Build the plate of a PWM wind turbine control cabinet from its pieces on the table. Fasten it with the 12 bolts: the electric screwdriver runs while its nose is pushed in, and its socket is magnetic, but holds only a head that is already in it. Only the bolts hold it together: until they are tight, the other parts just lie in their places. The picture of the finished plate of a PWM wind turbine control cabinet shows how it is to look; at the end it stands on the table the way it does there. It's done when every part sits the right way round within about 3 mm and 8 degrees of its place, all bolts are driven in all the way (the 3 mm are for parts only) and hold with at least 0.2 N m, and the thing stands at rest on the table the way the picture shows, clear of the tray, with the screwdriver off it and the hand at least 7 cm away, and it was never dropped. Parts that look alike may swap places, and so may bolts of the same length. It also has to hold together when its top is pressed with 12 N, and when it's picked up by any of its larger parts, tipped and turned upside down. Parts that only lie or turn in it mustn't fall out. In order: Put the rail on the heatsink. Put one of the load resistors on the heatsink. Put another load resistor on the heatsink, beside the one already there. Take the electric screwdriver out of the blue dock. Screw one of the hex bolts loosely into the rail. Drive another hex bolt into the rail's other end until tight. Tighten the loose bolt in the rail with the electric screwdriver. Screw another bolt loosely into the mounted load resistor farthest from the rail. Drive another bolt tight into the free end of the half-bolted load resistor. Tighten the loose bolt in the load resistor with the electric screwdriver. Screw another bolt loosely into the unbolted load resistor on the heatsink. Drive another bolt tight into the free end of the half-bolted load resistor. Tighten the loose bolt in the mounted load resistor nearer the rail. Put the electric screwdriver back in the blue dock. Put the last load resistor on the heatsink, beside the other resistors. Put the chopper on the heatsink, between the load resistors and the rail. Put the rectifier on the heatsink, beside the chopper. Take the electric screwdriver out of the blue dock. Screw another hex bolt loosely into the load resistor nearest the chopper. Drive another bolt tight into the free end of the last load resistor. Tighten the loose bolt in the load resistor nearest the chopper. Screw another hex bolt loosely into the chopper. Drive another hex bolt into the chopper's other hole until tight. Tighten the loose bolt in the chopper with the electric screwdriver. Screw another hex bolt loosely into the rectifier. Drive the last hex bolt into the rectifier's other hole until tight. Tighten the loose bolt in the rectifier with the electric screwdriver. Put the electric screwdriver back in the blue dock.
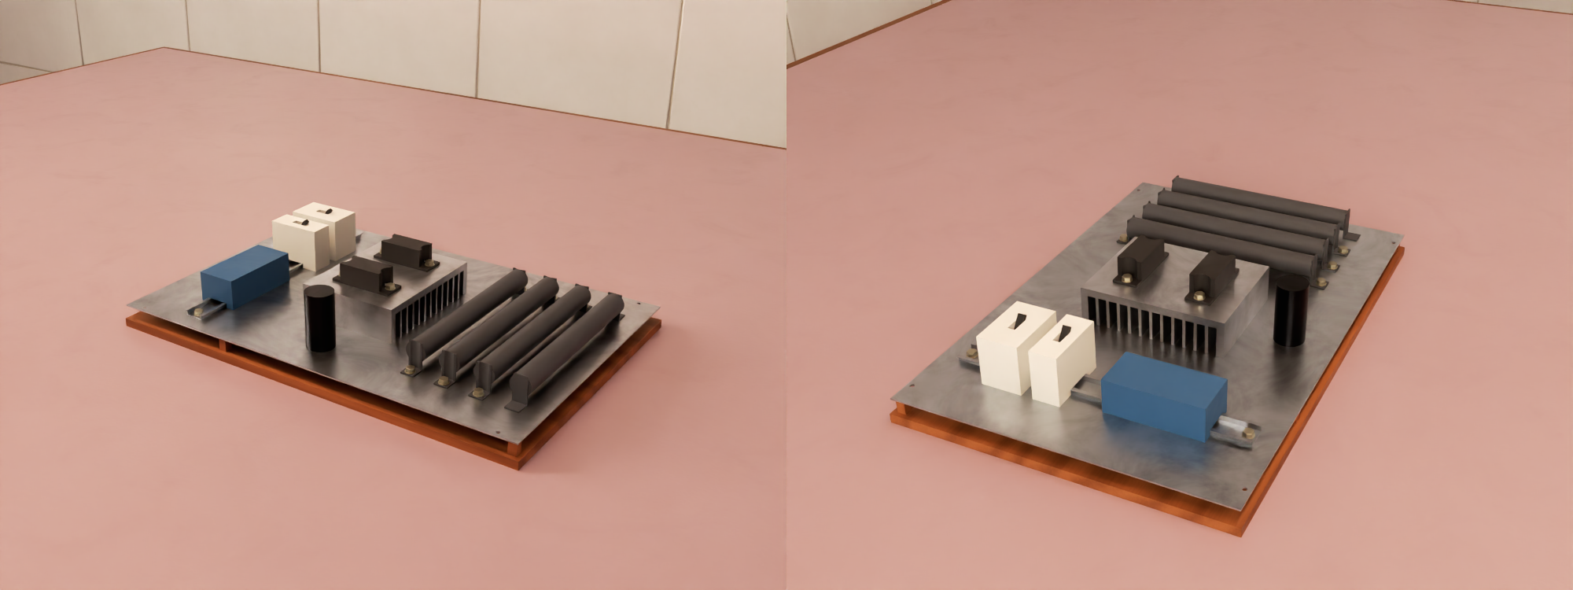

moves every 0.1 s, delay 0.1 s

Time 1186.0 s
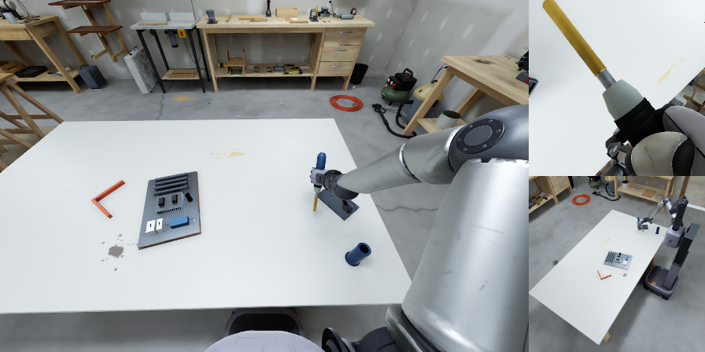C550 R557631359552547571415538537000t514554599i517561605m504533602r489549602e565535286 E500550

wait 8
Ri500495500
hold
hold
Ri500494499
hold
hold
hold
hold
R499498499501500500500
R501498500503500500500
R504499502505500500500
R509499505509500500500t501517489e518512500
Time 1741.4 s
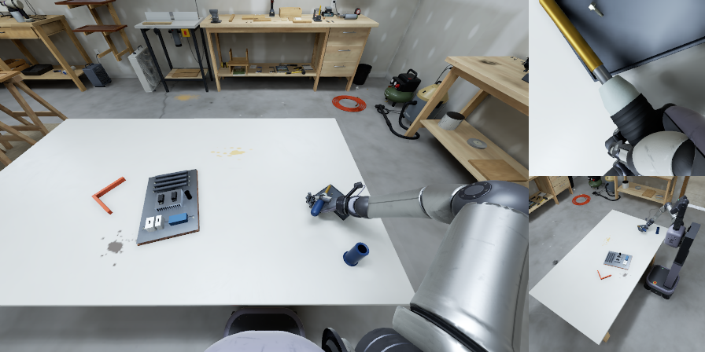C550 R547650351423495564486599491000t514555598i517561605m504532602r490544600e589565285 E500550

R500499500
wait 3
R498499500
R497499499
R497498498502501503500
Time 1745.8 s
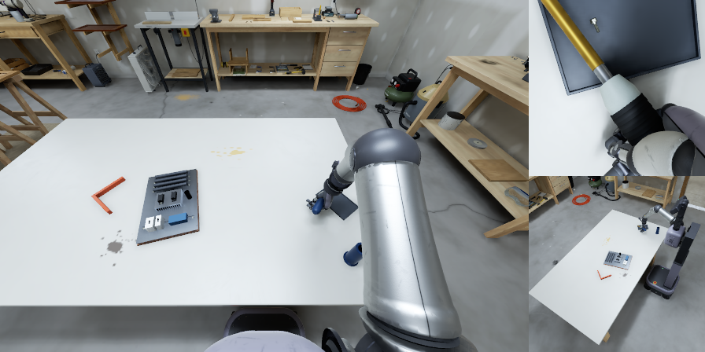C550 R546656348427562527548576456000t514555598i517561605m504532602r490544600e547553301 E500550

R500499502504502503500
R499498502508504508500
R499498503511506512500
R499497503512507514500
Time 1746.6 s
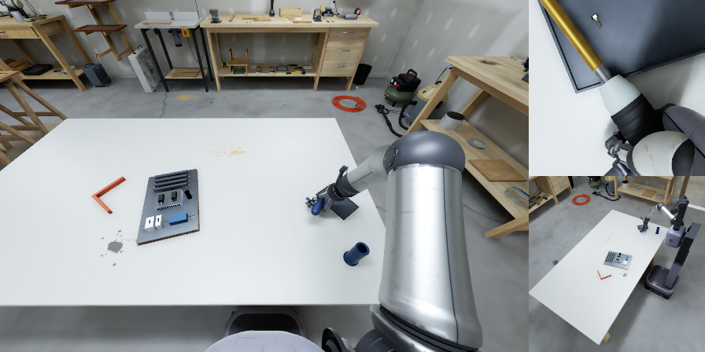C550 R546655350421543544529589465000t514555598i517561605m504532601r490544600e561552298 E500550

R499496501509505512500
R498497499
R497497499504502506500
R497496499504502506500e521507490
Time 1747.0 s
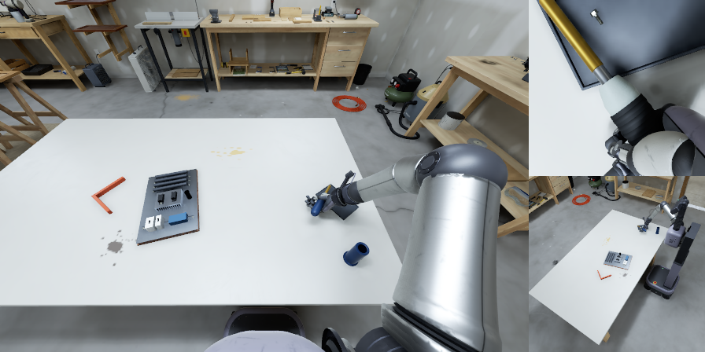C550 R546653350419527552515595474000t514555598i517561605m504532601r490544600e572555294 E500550

R500496500504502506500
R502496501
hold
hold
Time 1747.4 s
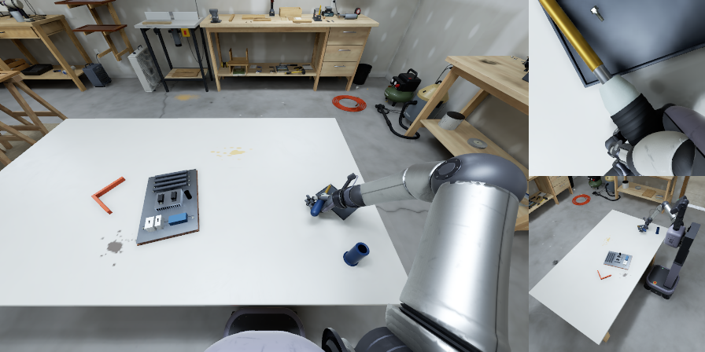C550 R546652350419520555508597477000t514555598i517561605m504532601r490544600e578557291 E500550

R500498501
hold
hold
hold
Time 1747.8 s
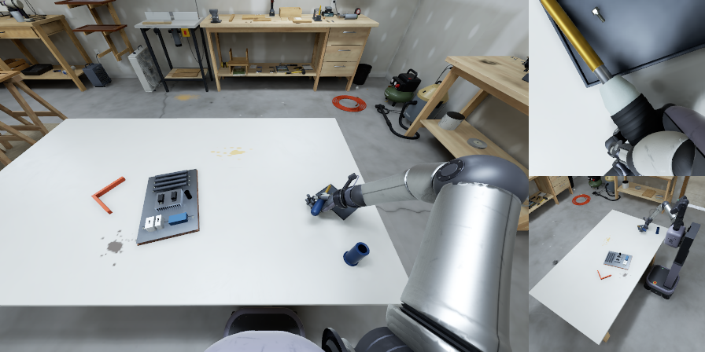C550 R546652351419519556508597478000t514555598i517561605m504532601r490544600e579557291 E500550

hold
hold
R498499498
R497499498501501501500
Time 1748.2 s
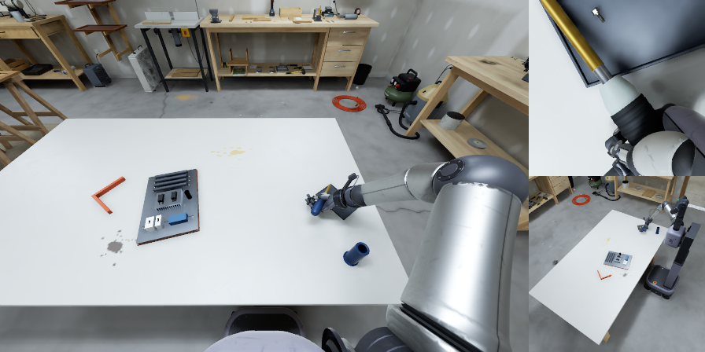C550 R546652351419519556508597478000t514555598i517561605m504532601r490544600e579557291 E500550

R497497498504503506500
R499496499507504510500
R502495500506504509500
R504497501
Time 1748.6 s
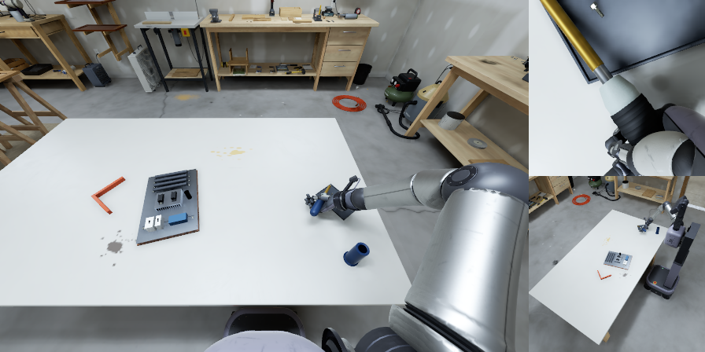C550 R546651351420511559500598482000t514555598i517561605m504532601r490544600e582559289 E500550

hold
R501498501
hold
hold
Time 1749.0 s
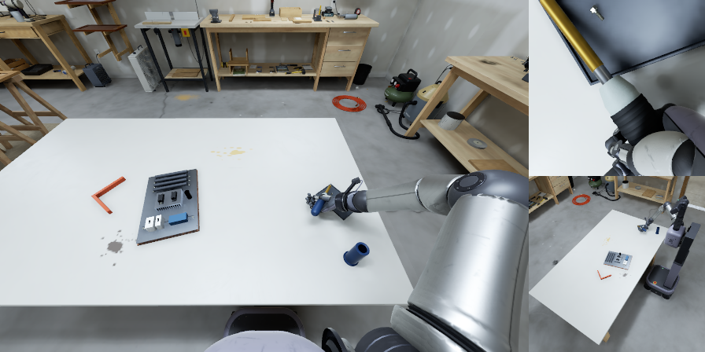C550 R547651351421507560497599484000t514555598i517561605m504532601r490544600e585561287 E500550

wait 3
R499500500
R497499499
R497499498502501503500
R498497499505503508500
R500496499507504510500
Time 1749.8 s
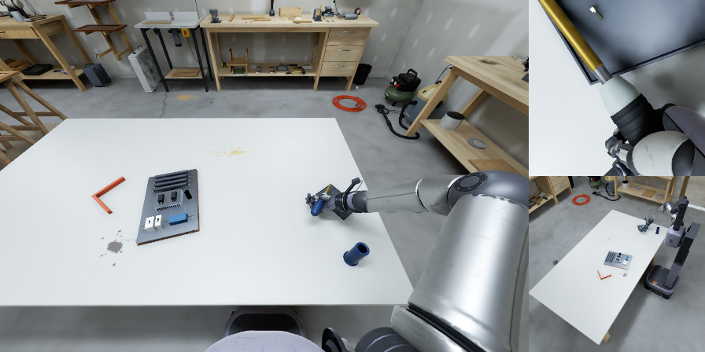C550 R546651351421506561496599485000t514555598i517561605m504532601r490544600e586561287 E500550

R503496501
R503496502503502504500
hold
hold
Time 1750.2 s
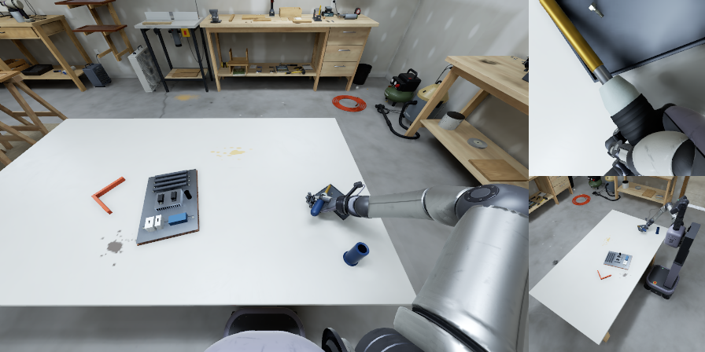C550 R547649351423495563487599491000t514555598i517561605m504532601r490544600e590565284 E500550

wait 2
Rm501496498
Rt502513492
hold
R499500499
R497499498500500500500
R498498498503502505500
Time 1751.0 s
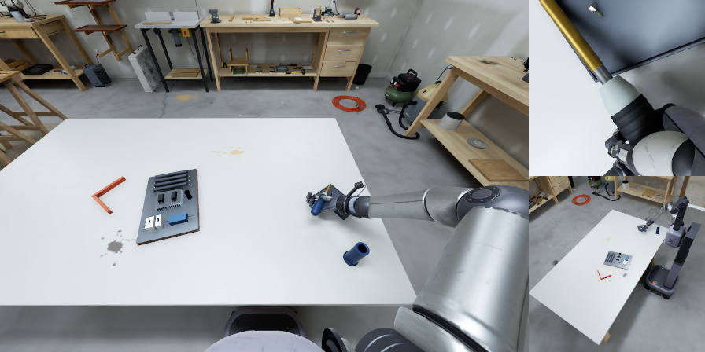C550 R547649351423495564486599491000t514555598i517561605m504532602r490544600e591566284 E500550

R500496498506504510500
R502495499506504510500
R504496501
hold
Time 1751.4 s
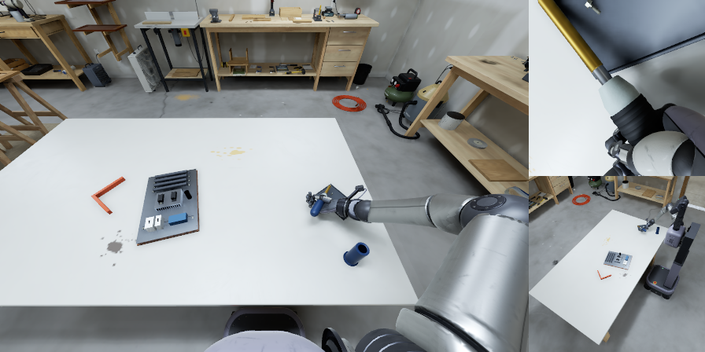C550 R547648351426486566478598497000t514555598i517561605m504532602r490544600e593569281 E500550

hold
hold
hold
hold
hold
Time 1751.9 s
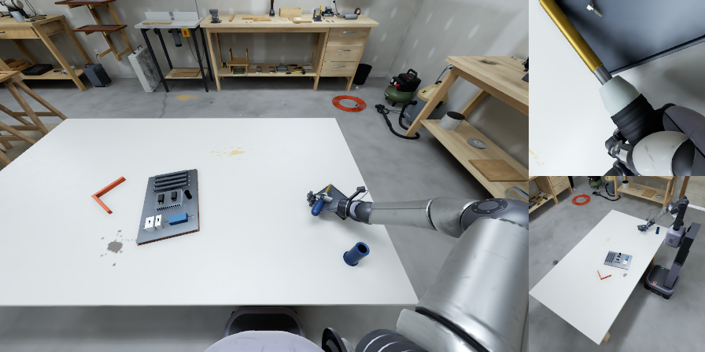C550 R548648351427483566476597498000t514555598i517561605m504532602r490544600e594570281 E500550

hold
Rm501495497
R498500499
R497500498
R497499498
R497498497
R497498497498498497500
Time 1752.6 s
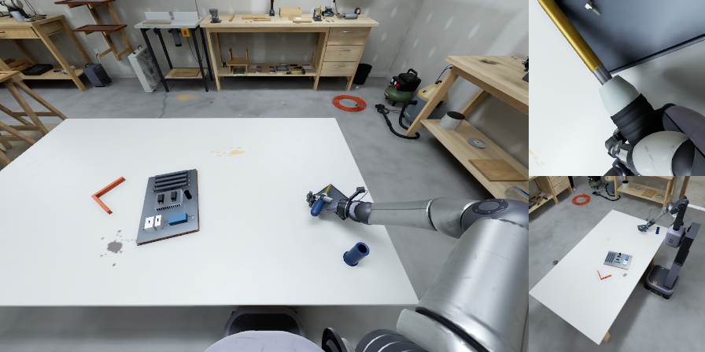C550 R547648351427483566476597498000t514555598i517561605m504532602r490544600e594570280 E500550

R497499497495496493500
R497500498492494489500
R498502498489493485500
R498502498488492483500
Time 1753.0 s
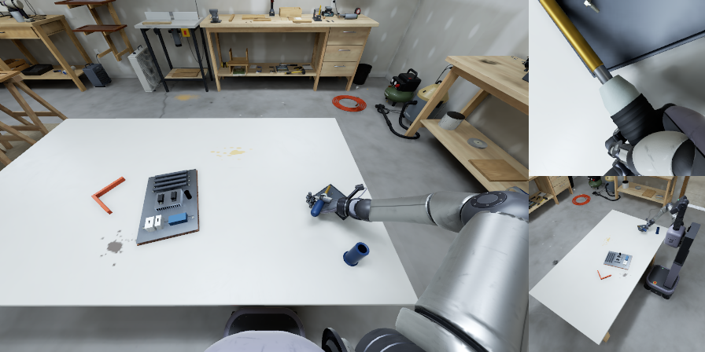C550 R546648350423492564483598492000t514555598i517561605m504532602r490544600e592567282 E500550

R498503498487492482500
R498503499487492481500
R498503499487492481500
R499503498487491481500
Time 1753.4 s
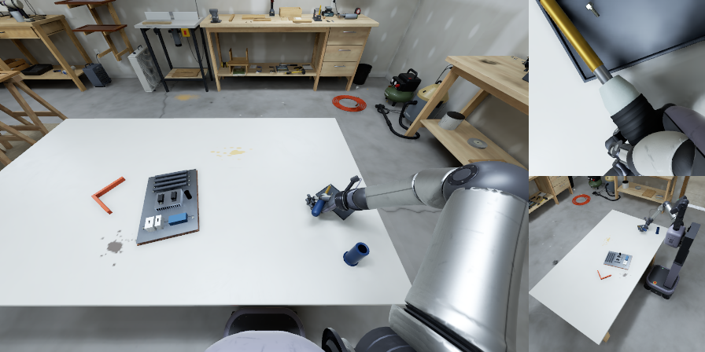C550 R546651349419516556503597478000t514555598i517561605m504532602r490544600e582558289 E500550

R499503498487491481500
R499503497487491481500
R499503498487491481500
R499503497487491481500
